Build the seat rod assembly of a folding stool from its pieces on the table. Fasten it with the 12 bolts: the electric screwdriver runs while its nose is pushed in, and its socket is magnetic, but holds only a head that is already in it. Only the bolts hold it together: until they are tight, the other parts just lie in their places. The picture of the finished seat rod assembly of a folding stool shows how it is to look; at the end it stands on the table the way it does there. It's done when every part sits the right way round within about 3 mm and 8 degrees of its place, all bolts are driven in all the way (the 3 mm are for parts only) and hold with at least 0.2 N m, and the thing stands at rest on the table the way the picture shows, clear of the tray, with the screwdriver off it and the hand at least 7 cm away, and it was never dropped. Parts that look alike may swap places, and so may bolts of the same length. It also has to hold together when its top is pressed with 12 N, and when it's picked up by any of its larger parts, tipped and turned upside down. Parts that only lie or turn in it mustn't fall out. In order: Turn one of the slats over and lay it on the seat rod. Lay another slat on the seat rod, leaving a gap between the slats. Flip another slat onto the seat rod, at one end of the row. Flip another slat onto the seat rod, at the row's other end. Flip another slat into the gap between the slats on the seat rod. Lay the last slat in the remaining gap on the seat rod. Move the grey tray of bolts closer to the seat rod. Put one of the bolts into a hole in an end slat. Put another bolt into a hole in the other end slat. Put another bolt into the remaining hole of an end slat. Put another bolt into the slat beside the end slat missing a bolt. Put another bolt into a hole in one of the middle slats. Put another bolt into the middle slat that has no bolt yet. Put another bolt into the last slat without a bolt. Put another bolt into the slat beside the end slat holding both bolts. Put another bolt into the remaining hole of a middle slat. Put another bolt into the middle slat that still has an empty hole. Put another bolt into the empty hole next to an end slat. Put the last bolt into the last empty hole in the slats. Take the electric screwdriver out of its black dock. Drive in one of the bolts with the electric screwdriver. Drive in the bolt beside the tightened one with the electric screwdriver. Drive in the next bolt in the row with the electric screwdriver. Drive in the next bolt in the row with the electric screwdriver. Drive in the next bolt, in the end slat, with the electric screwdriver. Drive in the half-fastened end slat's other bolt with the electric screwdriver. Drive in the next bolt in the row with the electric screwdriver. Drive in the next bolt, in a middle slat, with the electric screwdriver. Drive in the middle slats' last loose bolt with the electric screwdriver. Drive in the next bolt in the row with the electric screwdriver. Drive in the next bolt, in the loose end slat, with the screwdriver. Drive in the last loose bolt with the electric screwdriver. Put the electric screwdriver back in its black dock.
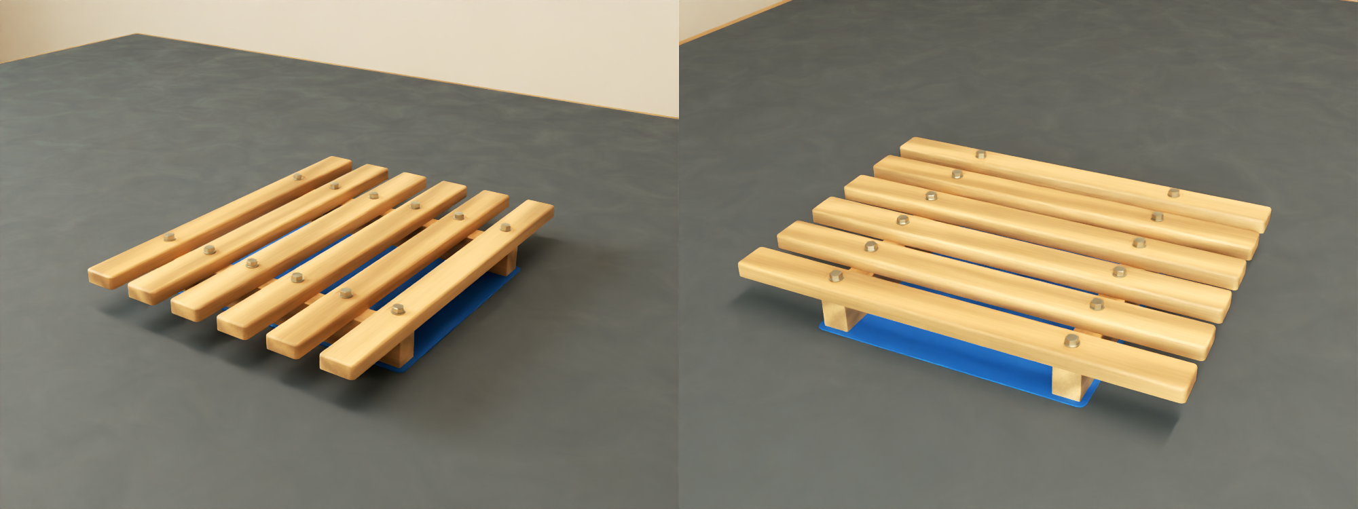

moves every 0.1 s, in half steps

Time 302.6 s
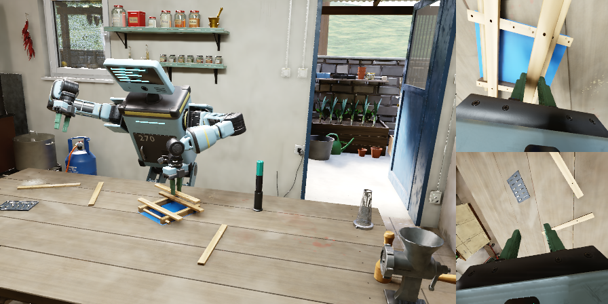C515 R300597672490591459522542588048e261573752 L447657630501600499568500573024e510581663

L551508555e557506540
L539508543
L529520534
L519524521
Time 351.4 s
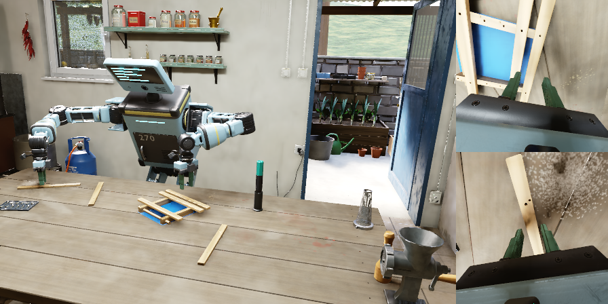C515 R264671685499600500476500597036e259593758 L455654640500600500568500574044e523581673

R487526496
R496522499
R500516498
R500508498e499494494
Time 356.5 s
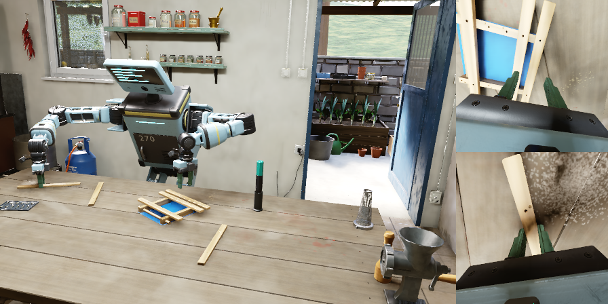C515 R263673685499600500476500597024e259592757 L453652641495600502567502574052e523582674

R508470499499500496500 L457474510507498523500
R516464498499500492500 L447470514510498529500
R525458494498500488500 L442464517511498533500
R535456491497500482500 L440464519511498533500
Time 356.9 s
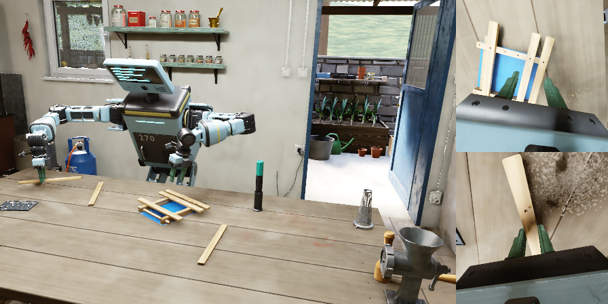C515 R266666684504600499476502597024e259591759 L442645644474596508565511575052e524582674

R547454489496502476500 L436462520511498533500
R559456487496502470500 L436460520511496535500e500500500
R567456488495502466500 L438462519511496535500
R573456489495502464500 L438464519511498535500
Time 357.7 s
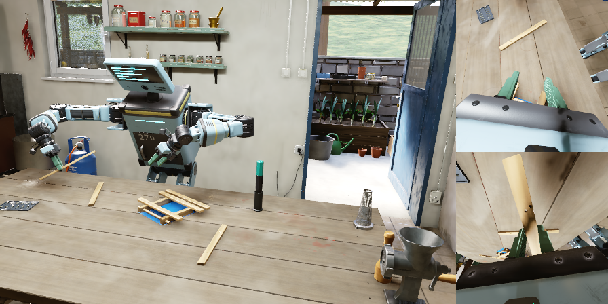C515 R296646678550586490485520597024e259589759 L414628652430568521552528581052e522586673

R574460483495502464500 L438460517511496535500e488512488
R576462483495502464500e501506490 L438464515511498535500
R576462483493502465500 L438464515511498535500
R576460483493502465500 L438462515511496535500
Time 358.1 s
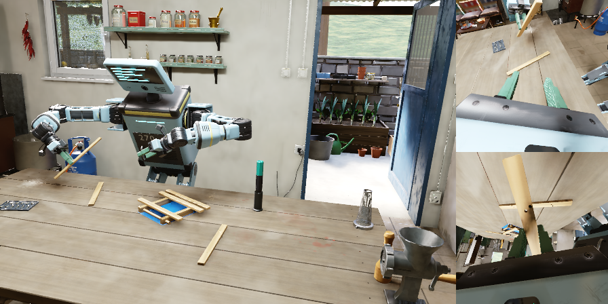C515 R312637674571569485493528596024e259590757 L400619656414546524542533585052e519589669

R577464487495502464500 L438470517511496535500
R575460485493504465500 L438468517511498535500
R574462483493504465500 L440470517511498533500
R574464483494502462500 L440472517511496531500
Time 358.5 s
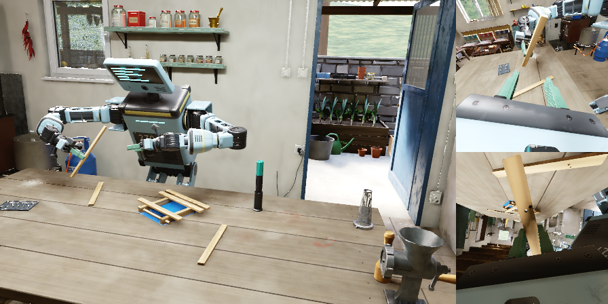C515 R330629670586547481503533594024e260593754 L386612660405520525531535588052e512599665

R576466483494502462500e504512471 L446478516508498527500
R576466483493504465500 L452484515507498523500
R572468483493504467500 L461488512506498515500
R568472484495502468500 L471490510503498510500
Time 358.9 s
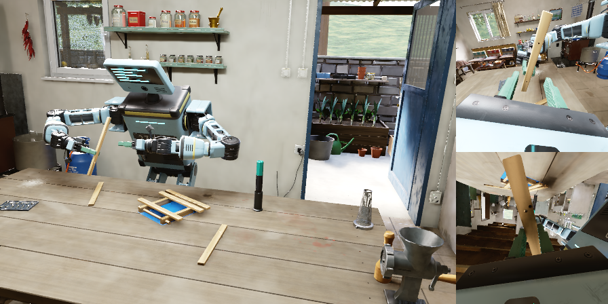C515 R346621666595521477514535593024e261597747 L375609663403503525524534591052e504610662

R559478487496502472500 L481496505501500506500
R547482491494502477500 L490500501
R531486493495502482500 L496500501
R520492497499500490500
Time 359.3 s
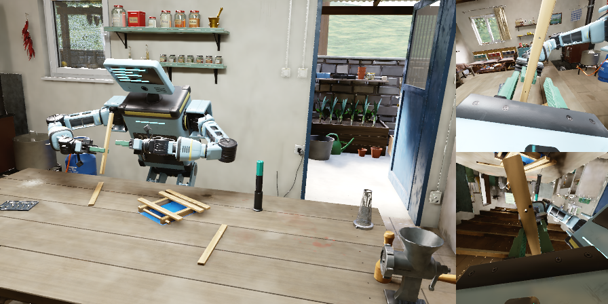C515 R357617664597502476522535591024e263603741 L372608664403500525523534591052e502612661

R512496500499500496500
hold
hold
hold
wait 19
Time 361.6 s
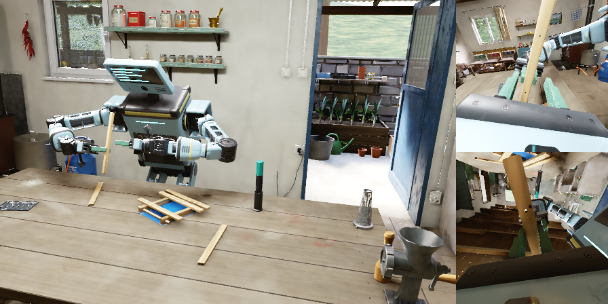C515 R358617664597501476522534591024e263604741 L372608664403500525523534591052e502612661

L498500502500500500484
L490500503
L481500505
L469500507500498500500
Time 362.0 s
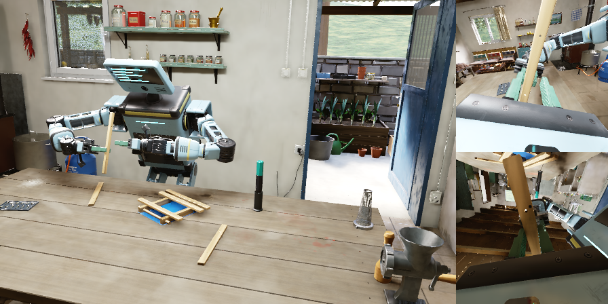C515 R358617664597501476522534591024e263604741 L369608664403500524523534591036e500612660

L459500508498498500500
L455502511
L459502510
L467504507
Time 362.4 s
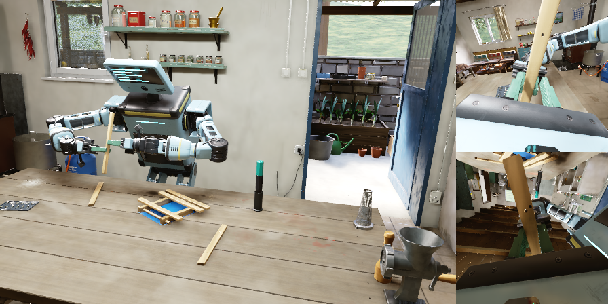C515 R358617664597501476522534591024e263604741 L360608667403500524523535591036e491611656

L477502506
L486500504
L492500501
hold
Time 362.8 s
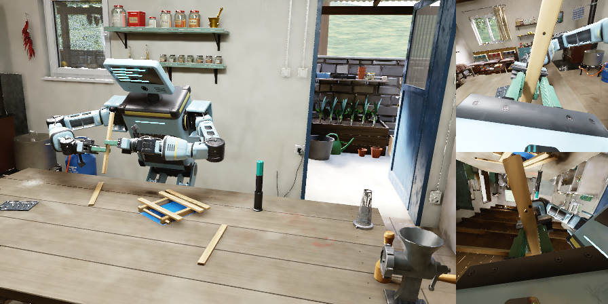C515 R358617664597501476522534591024e263604741 L357609667403500524522535591036e487611655

hold
L500498500500500500464
hold
L500500500
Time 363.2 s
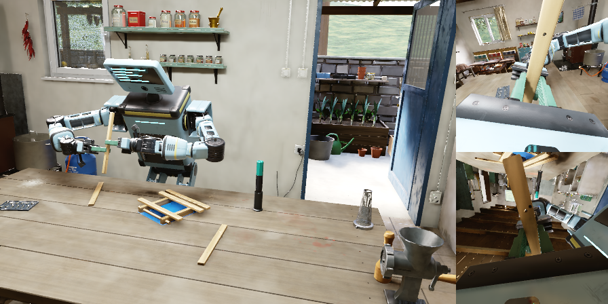C515 R358617664597501476522534591024e263604741 L357608667403500524522535591024e487610655

hold
hold
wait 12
R500500498500500498524
hold
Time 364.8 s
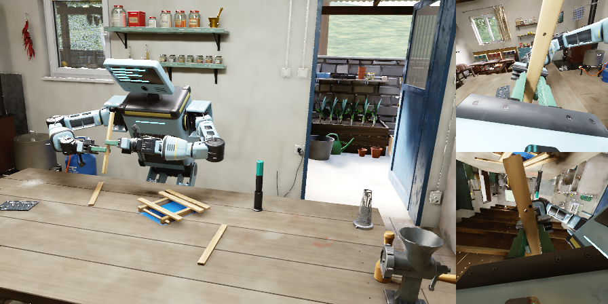C515 R358617664597500476523534591032e263604740 L357609667403501524523535591024e487610655

R500500500500500500500
hold
hold
R496500503
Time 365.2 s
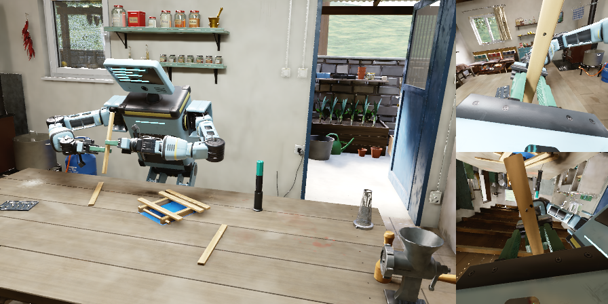C515 R358617664597500476523534591048e263604740 L357609667403501524523535591024e487610655

R490500503
R481500505
R473500506
R467500509500500502500
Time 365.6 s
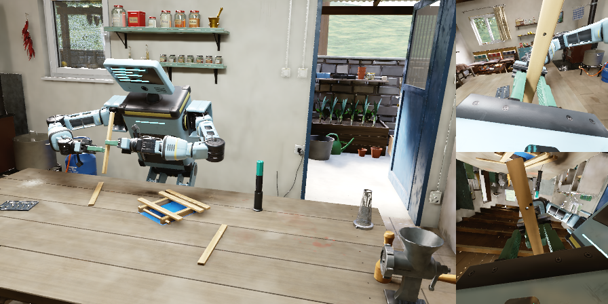C515 R354617665597500476523534591048e262604743 L357608667403500524522535591024e487610655

R459498510501502506500
R457494508501504510500 L500496500
R461490508504506514500 L500492500
R464490505505508519500 L500484498
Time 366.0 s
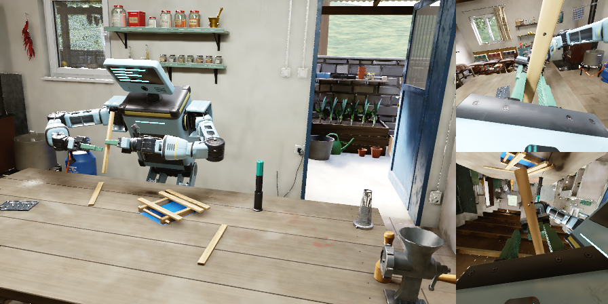C515 R345616667596508473523535591048e260599750 L357608667403500524522535591024e487610655

R468488503504510526500 L500476498
R468486503506512529500 L503474493500500498500
R468484503507514533500 L506478487499500494500
R468484503507514533500 L508488473496500488500
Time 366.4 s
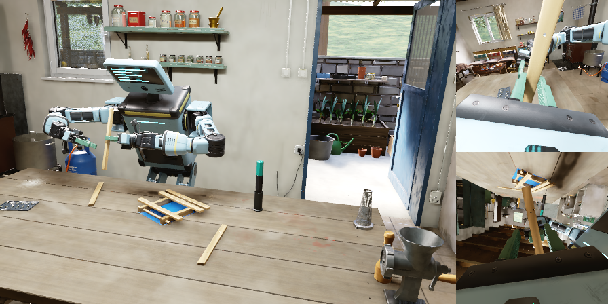C515 R338613667589530465523536590048e259592757 L357603666403503524523535591024e488603654

R468484505507514531500 L512500456493502483500
R468486503507514531500 L517514441492502475500e506434497
R466486503507512533500 L522526428489502469500
R464484503507512533500 L529534423489502467500
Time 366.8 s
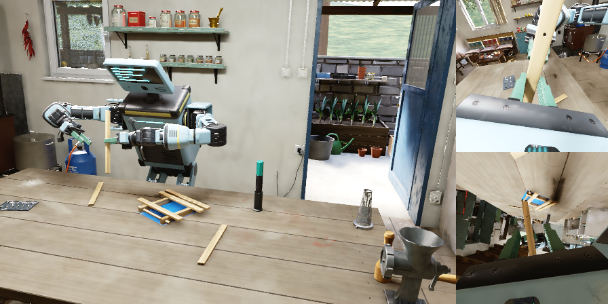C515 R331609668575552459524537590048e259587761 L361605653405521524531536588024e489591653

R464486505507514533500 L537542424489502465500
R464484505507514533500 L546546428488502463500
R464484505507514531500 L553548435488502463500
R464482505507514531500 L562550442488504463500
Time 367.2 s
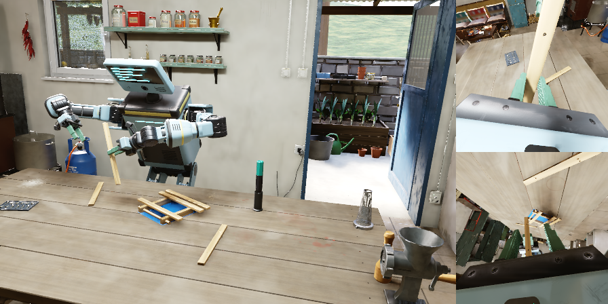C515 R323606669555570455524539589048e259584762 L371615637415548523542533585024e489582653

R464482503507514533500 L571550449488504463500e507466507
R462484504507514533500 L578552454489502465500
R460486506507512533500 L579554458487502466500
R461486508507512533500 L580560464488502463500e505478505
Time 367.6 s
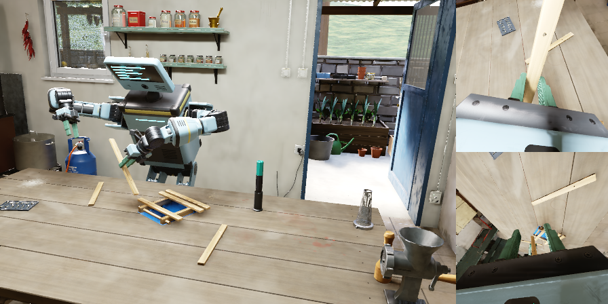C515 R314602670530584454523540589048e260579759 L388627627432570520552528581024e491576655

R461482508505514534500e506482483 L578552468488502463500
R461484508505514532500 L581550474489504465500e505476507
R463486508506514529500 L589552485488504463500
R466482505506512527500 L588538493487502466500
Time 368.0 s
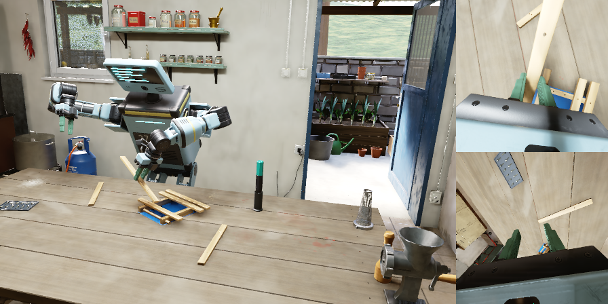C515 R305598672504590456523542588048e260576755 L406638621454588514560519577024e493571656

R474490504505508521500e506478489 L589550503488502463500
R480494503504506516500 L588550509488504463500
R486494504502504512500 L589546515489504465500e528500512
R494496503501502506500 L585542514489502467500e532516509
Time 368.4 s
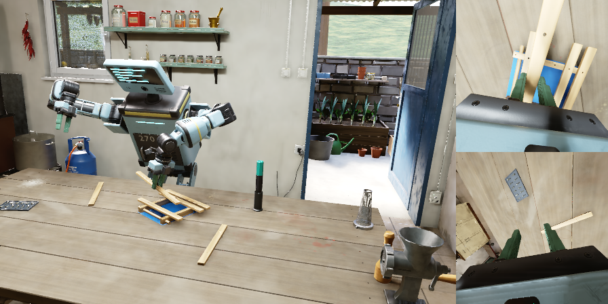C515 R301596673490590459522543588048e261572754 L426649623480598506566509575024e498569659

R498500500 L574544511492502471500e525522506
L560542507494502477500e519526503
L545538505495502482500
L529532504496500488500
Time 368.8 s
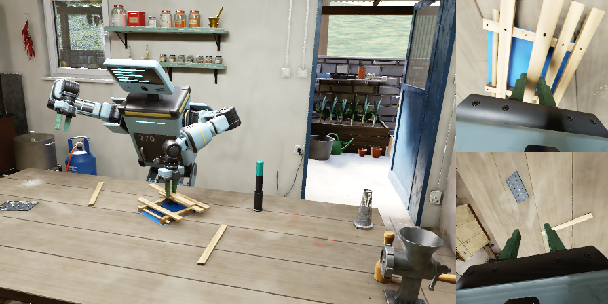C515 R300596673489591459522542588048e262572753 L440658624498600501568501573024e503574660

L513526504
L502518502
L500512500
L498506500
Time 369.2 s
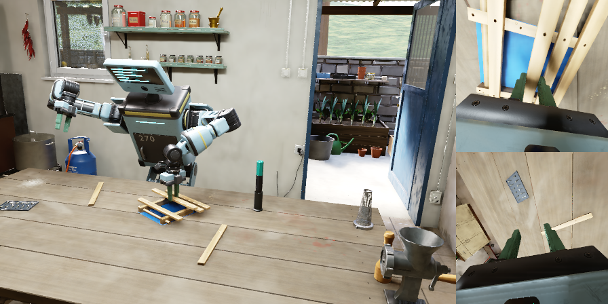C515 R300596673489591459522542588048e262572753 L442663625500600500568500574024e503576660

hold
hold
L500500500
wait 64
L500504500
L500508500
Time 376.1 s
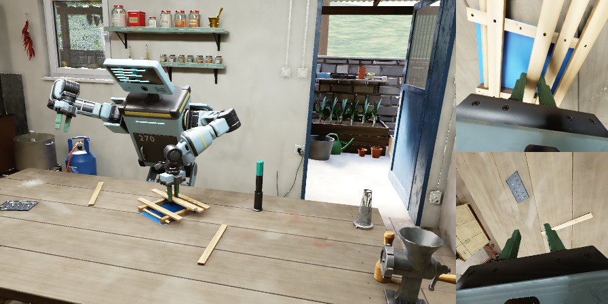C515 R300596673489591459522542588048e262572753 L442663625500600500568500574024e503576660

L500514500
L498520500e499518496
L498522500
L500518500498502500500e504520499
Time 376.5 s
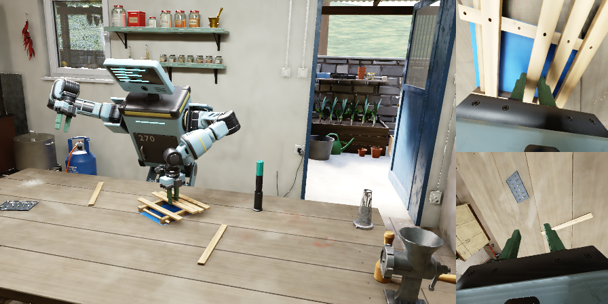C515 R300596673489591459522542588048e262572753 L442667625500600500568500574024e502579659

L500512500
L500510502
L500510500
L500512500
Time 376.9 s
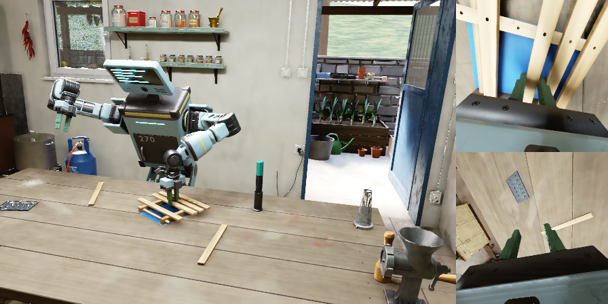C515 R300596673489591459522542588048e262572753 L442669625500600499568501573024e503581659

L500512500
hold
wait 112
L500506500
L500502500
